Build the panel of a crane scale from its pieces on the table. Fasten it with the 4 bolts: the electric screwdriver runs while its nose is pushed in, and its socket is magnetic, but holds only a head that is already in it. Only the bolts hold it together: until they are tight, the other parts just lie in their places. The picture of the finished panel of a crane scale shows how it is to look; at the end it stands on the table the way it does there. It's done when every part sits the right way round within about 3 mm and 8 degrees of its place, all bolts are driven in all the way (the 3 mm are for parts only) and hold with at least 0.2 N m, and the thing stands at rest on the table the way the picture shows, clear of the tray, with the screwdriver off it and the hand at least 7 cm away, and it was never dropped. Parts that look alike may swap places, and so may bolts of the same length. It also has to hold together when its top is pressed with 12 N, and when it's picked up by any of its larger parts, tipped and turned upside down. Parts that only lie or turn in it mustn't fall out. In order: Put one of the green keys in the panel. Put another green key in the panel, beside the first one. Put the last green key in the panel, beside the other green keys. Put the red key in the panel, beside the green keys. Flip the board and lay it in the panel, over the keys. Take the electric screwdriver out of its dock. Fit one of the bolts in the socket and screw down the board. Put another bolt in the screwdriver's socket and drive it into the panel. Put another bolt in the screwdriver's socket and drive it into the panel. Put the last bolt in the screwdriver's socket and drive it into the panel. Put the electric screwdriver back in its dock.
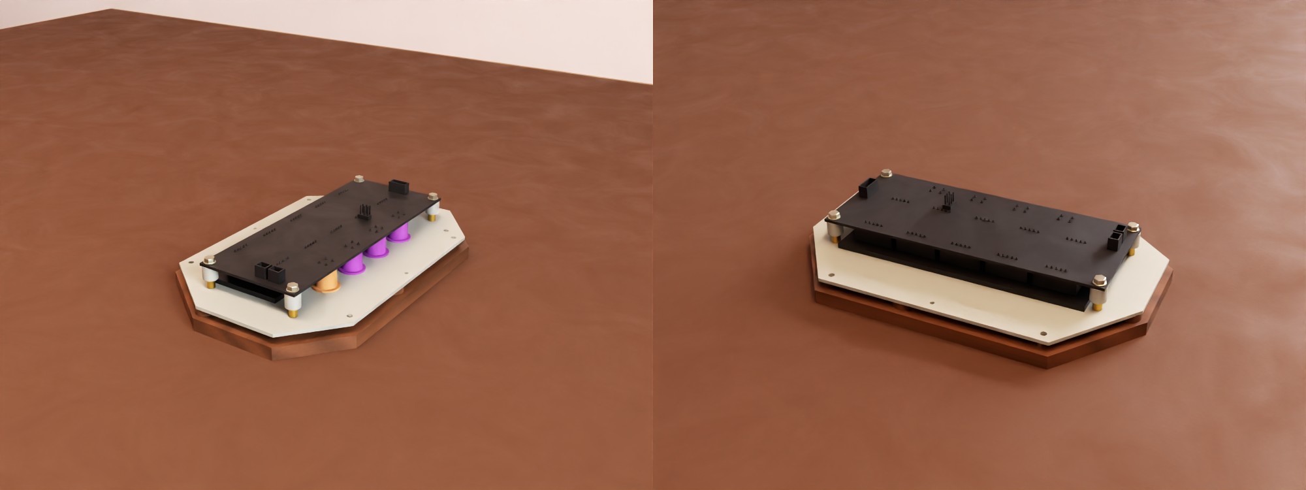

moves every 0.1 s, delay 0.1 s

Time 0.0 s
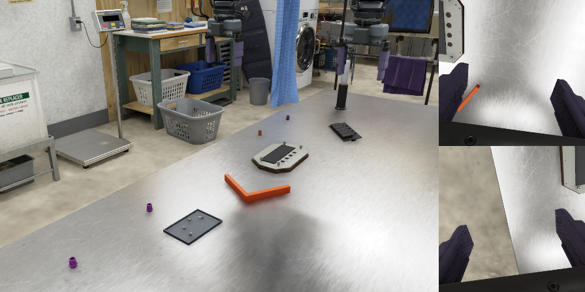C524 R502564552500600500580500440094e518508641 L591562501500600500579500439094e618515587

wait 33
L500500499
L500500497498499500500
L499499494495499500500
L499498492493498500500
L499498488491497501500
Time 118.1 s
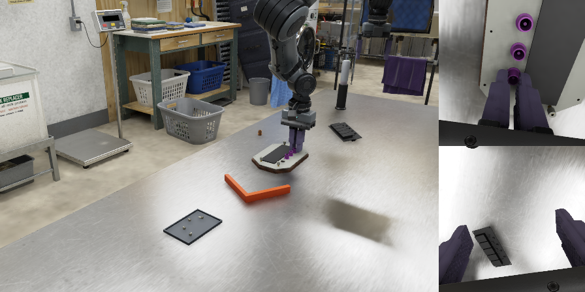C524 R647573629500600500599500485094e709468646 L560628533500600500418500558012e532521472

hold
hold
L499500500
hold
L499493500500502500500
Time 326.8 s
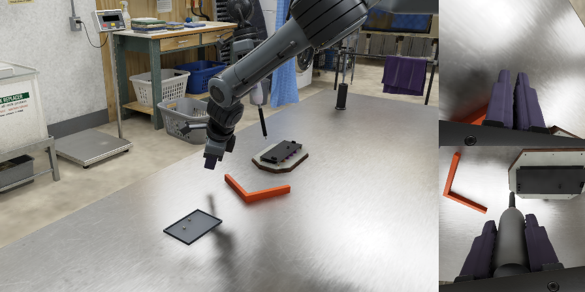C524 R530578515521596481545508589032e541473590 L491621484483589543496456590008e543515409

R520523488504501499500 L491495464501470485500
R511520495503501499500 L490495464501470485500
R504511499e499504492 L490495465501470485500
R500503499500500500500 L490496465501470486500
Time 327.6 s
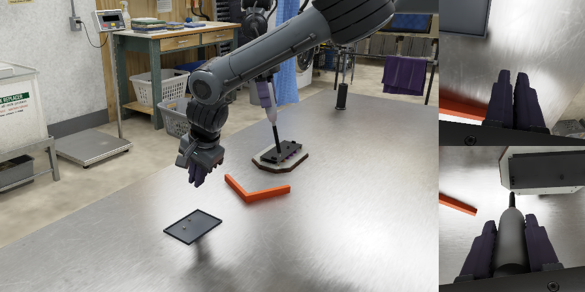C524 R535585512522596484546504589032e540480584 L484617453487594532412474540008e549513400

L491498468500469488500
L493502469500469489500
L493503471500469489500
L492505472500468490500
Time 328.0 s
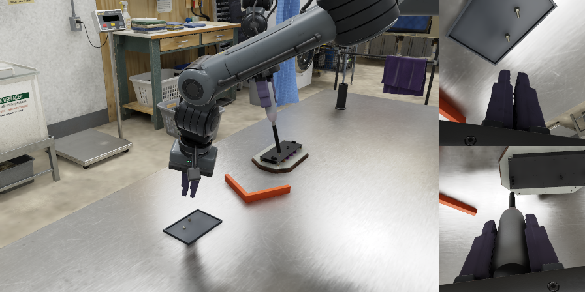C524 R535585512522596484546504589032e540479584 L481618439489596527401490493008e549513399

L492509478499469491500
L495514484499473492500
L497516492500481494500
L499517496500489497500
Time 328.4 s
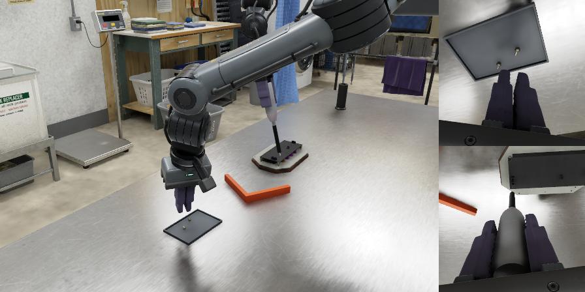C524 R535585512522596484546504589032e540479584 L479623433490597522408500461008e548517404

L499511499
L499504500499499500500
L499501499
hold
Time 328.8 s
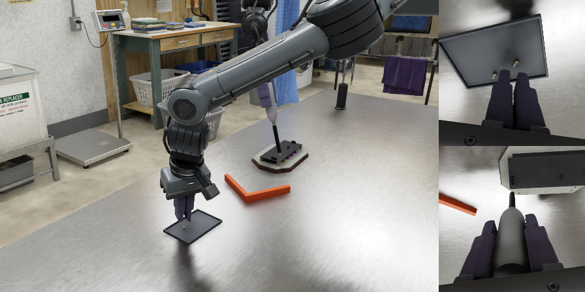C524 R535585512522596484546504589032e540479584 L479626433490597521410500456008e547519405

hold
hold
hold
hold
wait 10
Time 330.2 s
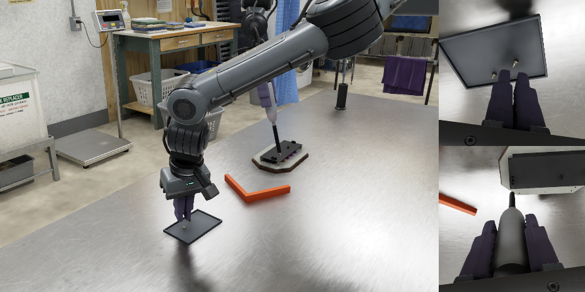C524 R535585512522596484546504589032e540479584 L479626433490597521410500457008e547519405

hold
hold
hold
hold
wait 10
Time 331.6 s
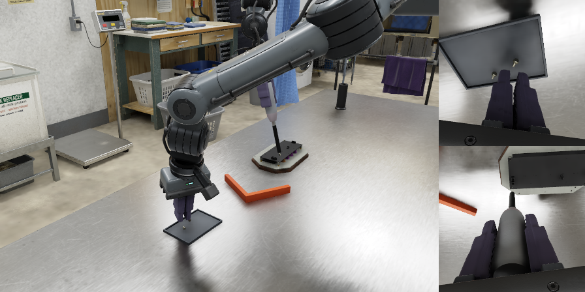C524 R535585512522596484546504589032e540479584 L479626433490597521410500457008e547519405

hold
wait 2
R500502500
R500507499
R500509499
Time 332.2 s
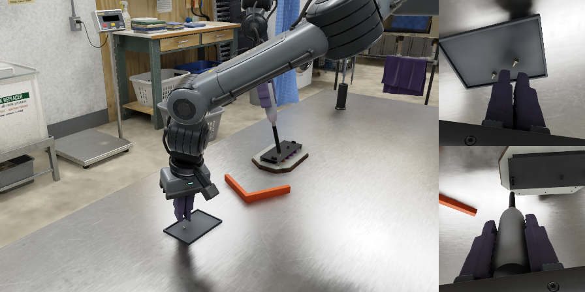C524 R535587512522596484546504589032e540480584 L479626433490597521410500457008e547519405

R500508499
R500506500e500501496
R500504500 Le499498500
R498502500
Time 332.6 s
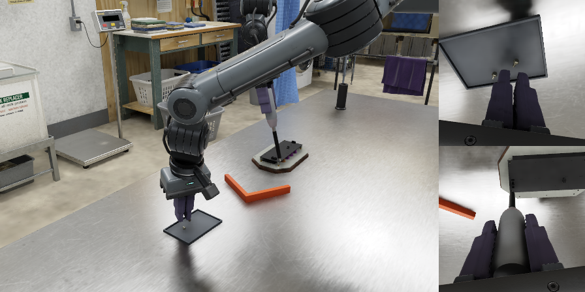C524 R535590512522596484546504589032e540482583 L478626433490597521410500457008e547518406

hold
R500499500502500502500e500494495
R502499498503500504500 Le500500500
R507498494504500507500
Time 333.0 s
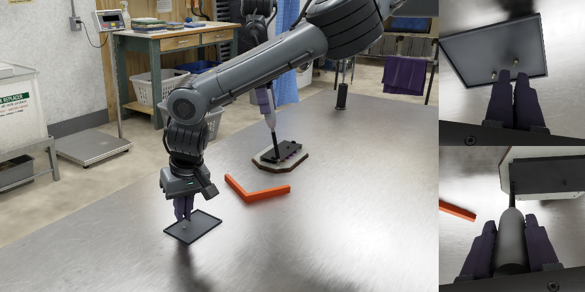C524 R536590511518597487546503589032e540481581 L479626433490597521410500457008e547519405

R512497490507500510500
R515498488509500512500
R515497489509500512500
R511497492506500509500
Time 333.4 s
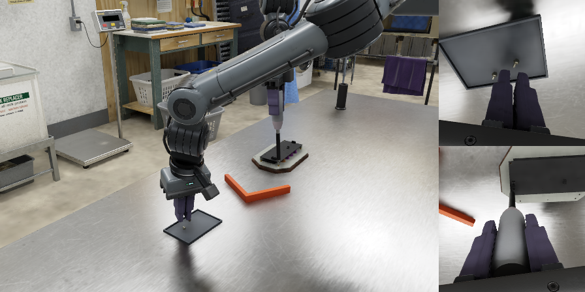C524 R541589507503600498546500589032e540478570 L479626433490597521410500457008e547519405

hold
hold
hold
R500499499
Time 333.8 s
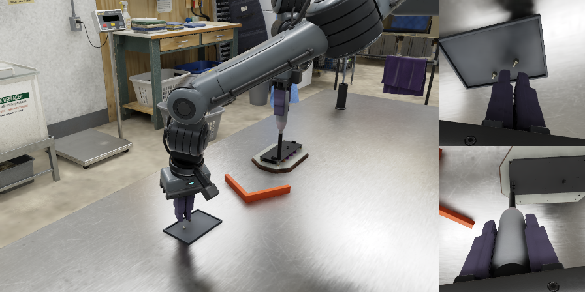C524 R542589506500600500546500589032e540477567 L479626433490597521410500457008e547519405

R500499499500500501500
hold
hold
hold
hold
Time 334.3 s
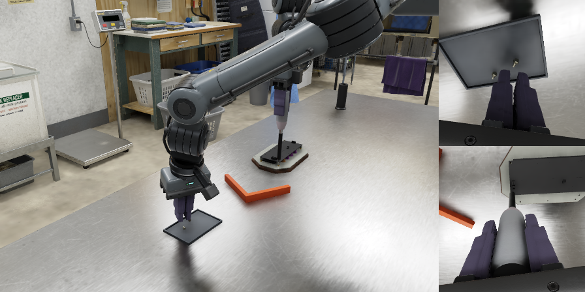C524 R543589506500600501546500589032e540477567 L479626433490597521410500457008e547519405

hold
hold
hold
hold
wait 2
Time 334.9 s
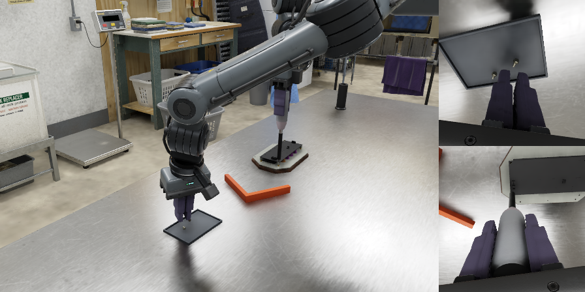C524 R543589506499600501546500589032e540477567 L479626433490597521410500457008e547519405

hold
hold
hold
hold
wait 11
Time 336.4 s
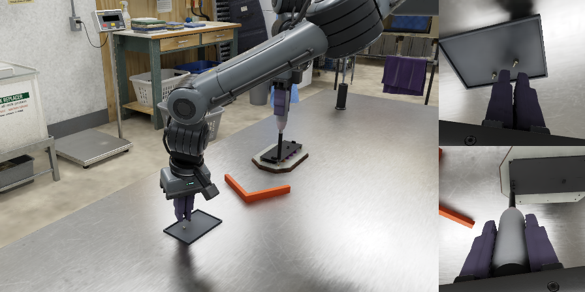C524 R543589506499600501546500589032e540477567 L479626433490597521410500457008e547519405

hold
hold
hold
hold
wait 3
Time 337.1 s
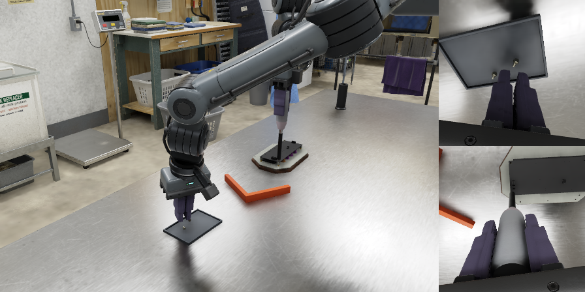C524 R543589506499600501546500589032e540477567 L479626433490597521410500457008e547519405

hold
L500500500
R500500500 L499505501
R500501500 L498511503501501500500
R500503500 L498512504
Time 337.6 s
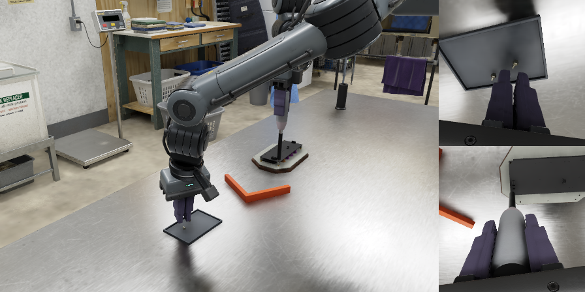C524 R543590506499600500546500589032e540477567 L478629434490597522410501457008e546520407

R499503499 L498509502
R499503499 L499505500
R500504499 L500503499
R500504499 L500502500
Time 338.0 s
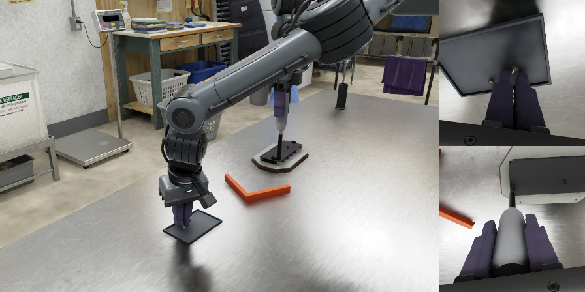C524 R543590506500600501546499589032e540478566 L478631434490597522410501457008e546522410

R500504499
L499501500
hold
R500503500
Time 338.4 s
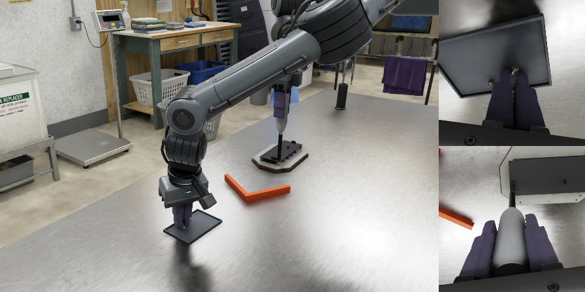C524 R543591506500600501546499589031e540478566 L478632434490597522410501457007e545522410

L500501500499500500493
hold
R500504499
hold
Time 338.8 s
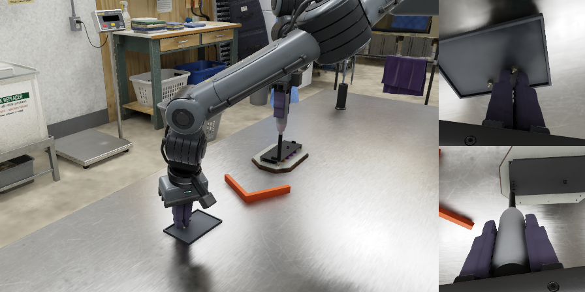C524 R543591506500600501546499589031e540479566 L477632434490597521410500457002e545522410

hold
hold
hold
hold
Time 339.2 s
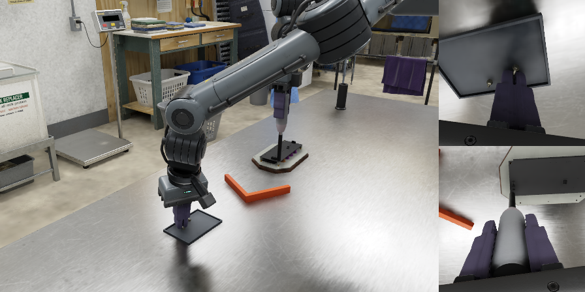C524 R543591506500600501546499589031e540479566 L477632434490597521410500457002e545522411

hold
hold
R500503500
hold
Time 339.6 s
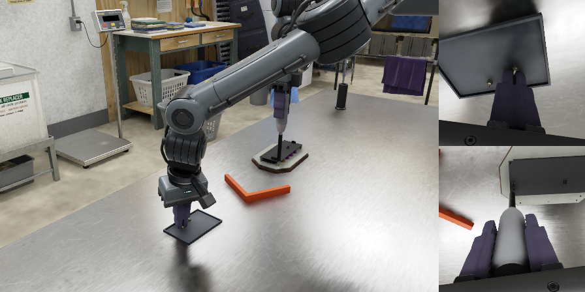C524 R543591506500600501546499589031e540479566 L477632434490597521410500457002e545522410

hold
hold
hold
hold
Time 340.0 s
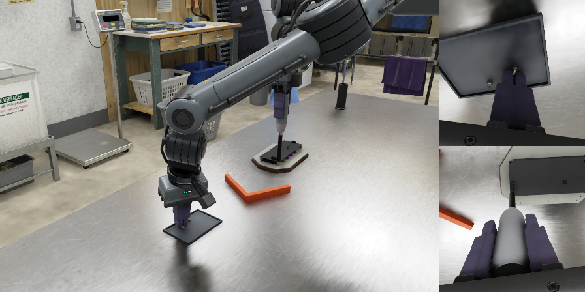C524 R543591506500600501546499589031e540479566 L477632434490597521410500457002e545522410

hold
hold
R500504499
hold
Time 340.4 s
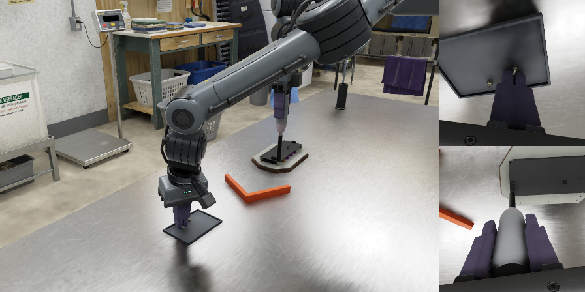C524 R543591506500600501546499589031e540479566 L477632434490597521410500457002e545522410

R500503500
hold
hold
hold
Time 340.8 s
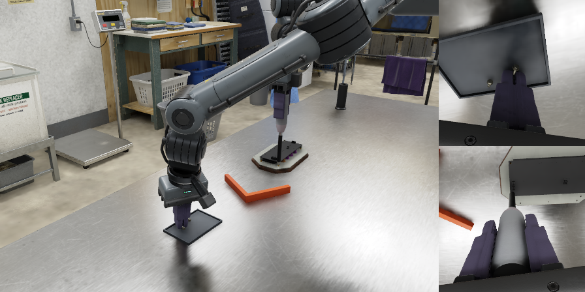C524 R543591506500600501546499589031e540479566 L477632434490597521410500457002e545522410

hold
hold
hold
hold
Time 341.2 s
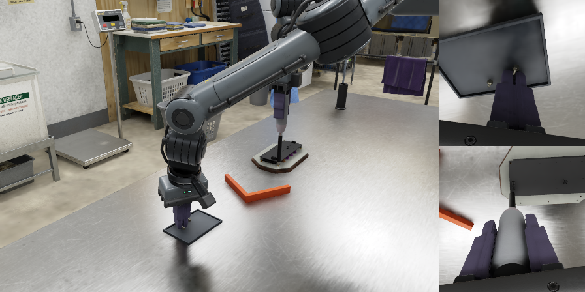C524 R543591506500600501545499589031e540479566 L477632434490597521410500457002e545522410

R500503500
hold
R500504500
hold
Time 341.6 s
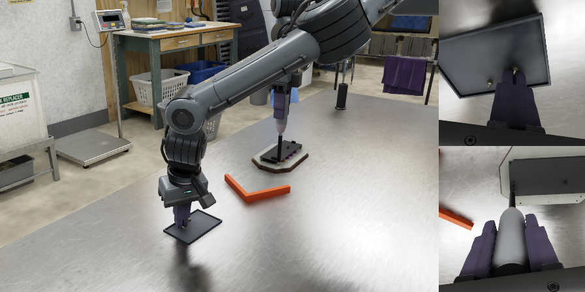C524 R543591506500600501546499589031e540479566 L477632434490597521410500457002e545522410

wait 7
R501504500
hold
hold
hold
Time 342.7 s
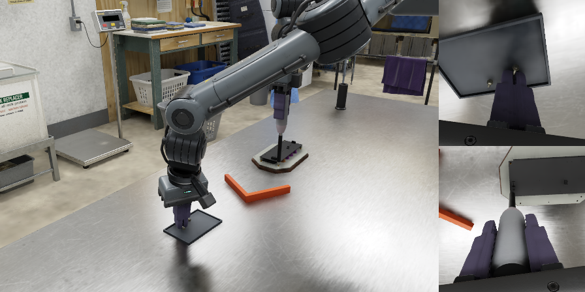C524 R543592506500600501546500589031e540479566 L477632434490597521410500457002e545522410

hold
hold
hold
hold
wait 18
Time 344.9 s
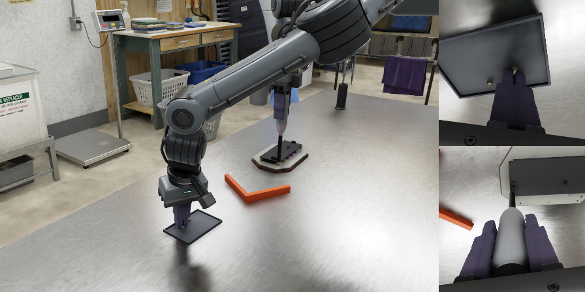C524 R543592506500600501546500589031e540479566 L477632434490597521410500457002e545522410

hold
hold
hold
hold
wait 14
